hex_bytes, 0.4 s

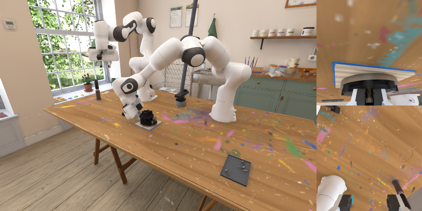R -376 141 1104, 0 100 0, -100 0 -2, 47. L -124 451 919, 51 85 -10, 28 -5 96, 11. Camera 1252, 0 37 93, 100 0 0

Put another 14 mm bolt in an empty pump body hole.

8008008008008008006A38067FF803800800800ADC
